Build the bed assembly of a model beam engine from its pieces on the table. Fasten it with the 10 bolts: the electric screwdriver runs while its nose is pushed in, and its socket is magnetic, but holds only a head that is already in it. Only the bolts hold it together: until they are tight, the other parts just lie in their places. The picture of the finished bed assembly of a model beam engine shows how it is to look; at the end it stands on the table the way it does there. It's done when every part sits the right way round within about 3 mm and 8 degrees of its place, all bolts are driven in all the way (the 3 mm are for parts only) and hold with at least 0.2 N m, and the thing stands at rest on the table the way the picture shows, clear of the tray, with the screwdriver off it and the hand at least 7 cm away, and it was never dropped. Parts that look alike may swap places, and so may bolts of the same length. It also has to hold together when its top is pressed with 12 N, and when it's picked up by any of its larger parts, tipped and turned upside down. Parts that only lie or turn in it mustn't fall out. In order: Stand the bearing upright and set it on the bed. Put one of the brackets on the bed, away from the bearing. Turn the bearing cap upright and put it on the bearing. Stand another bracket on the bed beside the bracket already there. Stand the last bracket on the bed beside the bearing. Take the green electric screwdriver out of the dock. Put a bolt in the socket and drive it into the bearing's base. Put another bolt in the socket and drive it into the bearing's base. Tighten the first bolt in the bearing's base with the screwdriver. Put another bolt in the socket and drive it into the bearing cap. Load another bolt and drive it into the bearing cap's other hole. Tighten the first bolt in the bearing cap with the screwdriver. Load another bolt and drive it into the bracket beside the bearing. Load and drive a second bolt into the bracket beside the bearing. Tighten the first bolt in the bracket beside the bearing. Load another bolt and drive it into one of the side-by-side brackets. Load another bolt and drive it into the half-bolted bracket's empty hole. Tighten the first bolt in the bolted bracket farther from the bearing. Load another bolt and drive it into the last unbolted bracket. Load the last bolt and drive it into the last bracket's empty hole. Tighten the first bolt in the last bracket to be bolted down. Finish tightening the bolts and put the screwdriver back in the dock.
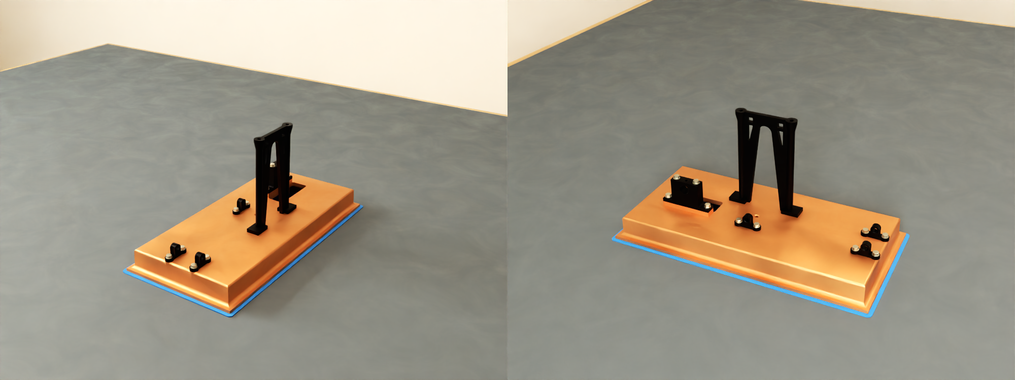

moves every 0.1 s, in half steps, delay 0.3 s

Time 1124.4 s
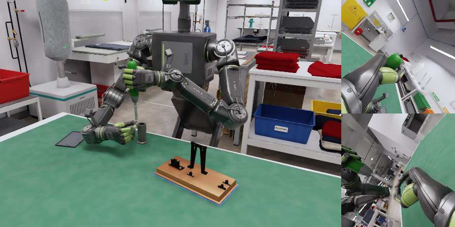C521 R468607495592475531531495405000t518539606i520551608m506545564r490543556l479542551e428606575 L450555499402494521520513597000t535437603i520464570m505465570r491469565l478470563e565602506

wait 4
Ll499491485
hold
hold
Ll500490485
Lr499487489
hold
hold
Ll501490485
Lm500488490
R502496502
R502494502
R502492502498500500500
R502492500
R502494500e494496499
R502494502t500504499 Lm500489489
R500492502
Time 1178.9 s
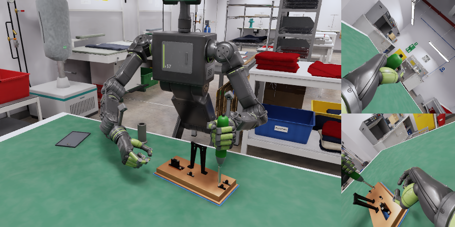C521 R484619449592538487482508402004t518533607i518561608m506544574r490540566l479539559e432590554 L525583424415494448447513584000t535437603i520464570m506465569r491469565l478470563e594610529

hold
hold
hold
hold
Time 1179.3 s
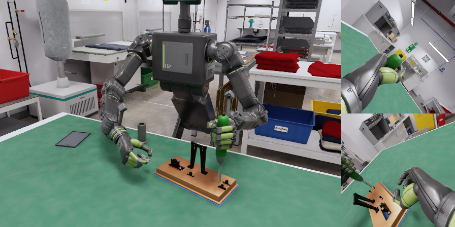C521 R484619449592538487482508402004t518533607i518561608m506544574r490540566l479539559e432590554 L525583424415493448447513584000t535437603i520464570m505465569r491469565l478470563e594610529

hold
Lr499487489
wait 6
Lm500489489
hold
hold
hold
Lm500488490
hold
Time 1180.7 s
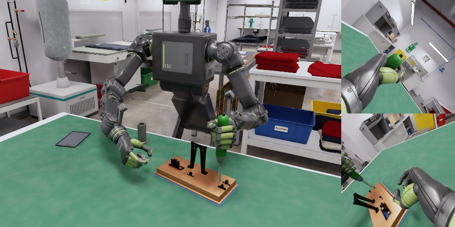C521 R484619449592538487482508402004t518533607i518561608m506544574r490540566l479539559e432590554 L525583424415493448447513584000t535437603i520464570m506465569r491469565l478470563e594610529

L500496502
L500498502
L500500502
L499502504
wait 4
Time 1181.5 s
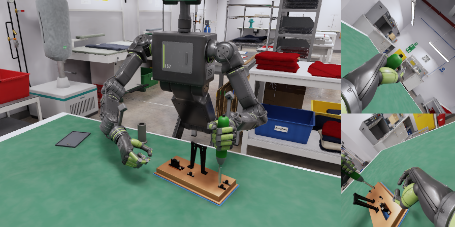C521 R484619449592538487482508402004t518533607i518561608m506544574r490540566l479539559e432590554 L525584424415493448447513584000t535437603i520464570m506465569r491469565l478470563e594610530

Lr498488489
Ll500491484
hold
hold
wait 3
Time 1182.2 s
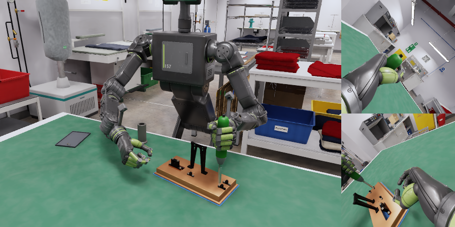C521 R484619449592538487482508402004t518533607i518561608m506544574r490540566l479539559e432590554 L525584424415493448447513584000t535437603i520464570m506465569r491469565l478471563e594610530

hold
Lm499488490l500490485
hold
hold
Lr499487489
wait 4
L500500502
L500502502m500488490
L500502502
L500500502
L500500502
L500500502
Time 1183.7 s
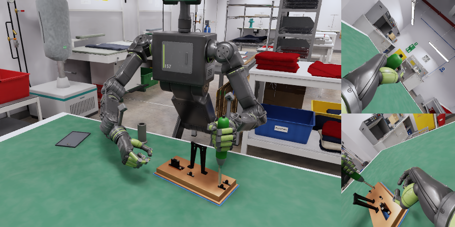C521 R484619449592538487482508402004t518533607i518561608m506544574r490540566l479539559e432590554 L525584424415493448447513584000t535437603i520464570m505465569r491469565l478470563e594610530

L500500502
L500500502l501490485
hold
hold
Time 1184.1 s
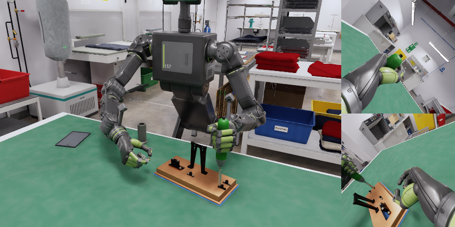C521 R484619449592538487482508402004t518533607i518561608m506544574r490540566l479539559e432590554 L526585423415493448447513584000t535437603i520464570m505465569r491469565l478470563e593611531

hold
hold
Lr498487489l500490485
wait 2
L498498502
L496500501i500492486
hold
L496502501
L498504502
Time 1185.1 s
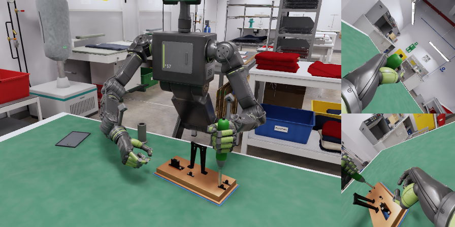C521 R484619449592538487482508402004t518533607i518561608m506544574r490540566l479539559e432590554 L525586423415494448447513584000t535437603i520464570m506465569r491469565l479470563e593611530

hold
L497504504l500490486
hold
hold
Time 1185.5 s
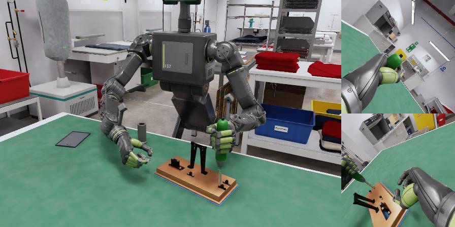C521 R484619449592538487482508402004t518533607i518561608m506544574r490540566l479539559e432590554 L525586423415495448447513584000t535437603i519464570m506465569r491469565l479470563e593611530

L500502502
hold
L500504502i501493486
hold
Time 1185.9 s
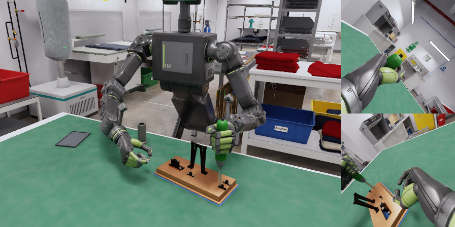C521 R484619449592538487482508402004t518533607i518561608m506544574r490540566l479539559e432590554 L525586423415495448447513584000t535437603i519464570m505465569r491469565l479470563e593611530

hold
hold
hold
hold
